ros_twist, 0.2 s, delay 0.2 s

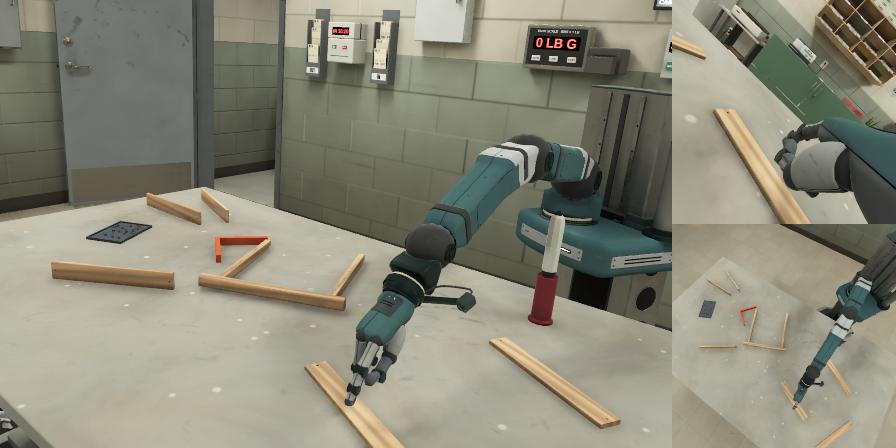R 778 428 32, 22 13 -97, 84 48 25, 0, tips 33 78 95, 28 110 121, 5 40 64. Base. Camera 1109 1094 501, -35 -89 -29, -93 35 6

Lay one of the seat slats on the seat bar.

twist: {linear: {x: -0.002, y: -0.005, z: -0.060}, angular: {x: 0.00, y: 0.00, z: 0.00}}
gripper: {position: 0.000}
thumb: {thumb_x: 0.000, thumb_y: 0.000, thumb_z: 0.000}
index: {index_x: 0.000, index_y: 0.000, index_z: 0.000}
middle: {middle_x: 0.000, middle_y: 0.000, middle_z: 0.000}
cmd_vel: {linear: {x: 0.000, y: 0.000}, angular: {z: 0.00}}
